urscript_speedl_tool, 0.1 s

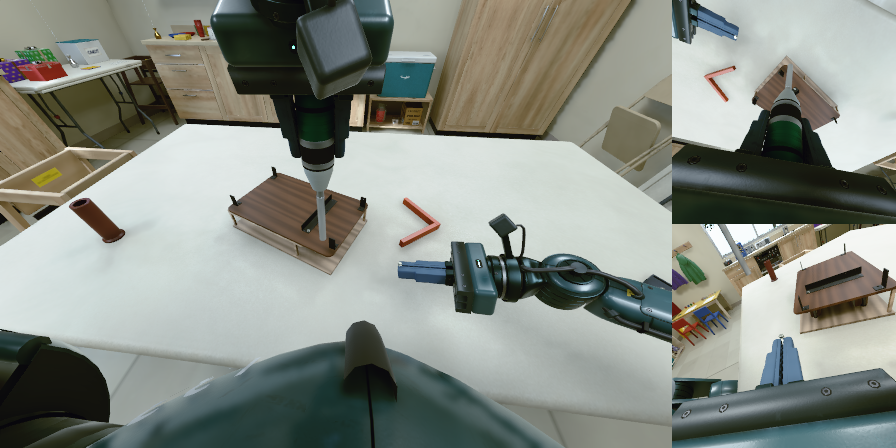R 120 330 218, -92 27 27, 32 16 93, 2. L -20 113 239, 0 94 34, -100 0 0, 37. Base. Head 6 45. Camera 440, 0 71 71, 100 0 0

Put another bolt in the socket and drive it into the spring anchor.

speedl(in_tool([0.035, -0.022, 0.090, 0.04, 0.12, -0.41]), a=5) # right
rq_move(255) # right
speedl(in_tool([0.000, 0.000, 0.000, 0.00, 0.00, 0.00]), a=5) # left
rq_move(254) # left
set_base([0.000, 0.000, 0.00])
set_head([0.00, 0.00])
